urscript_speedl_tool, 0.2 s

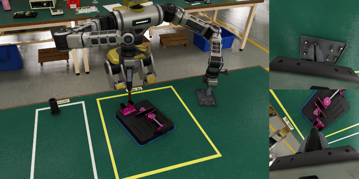R -28 619 936, 0 100 0, 7 0 -100, 34. L 427 826 1074, 1 100 0, -11 0 -99, 4. Base. Camera 841, 0 60 80, 100 0 0

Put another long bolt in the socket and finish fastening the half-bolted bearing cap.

speedl(in_tool([0.000, 0.000, -0.018, 0.00, 0.00, 0.00]), a=5) # right
rq_move(199) # right
speedl(in_tool([-0.004, 0.004, -0.045, 0.00, 0.00, 0.05]), a=5) # left
rq_move(254) # left
set_base([0.000, 0.000, 0.00])
